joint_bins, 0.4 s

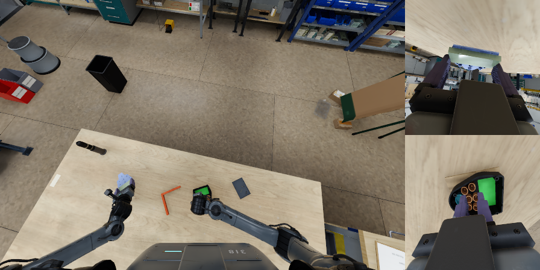R joints -5 17 -67 99 -10 -81 -29, 144 16 82, 1 1 -100, 96 30 1, 21. L joints -27 58 -52 100 49 -42 -105, 226 470 94, 54 43 -72, -62 79 0, 84. Torso joints 622. Base. Head 0 69. Camera 216 0 969, 36 0 -93, 0 -100 0

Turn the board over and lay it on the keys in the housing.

128 128 128 128 128 128 128 57 128 129 128 130 128 127 128 191 128 128 128 128 128 128
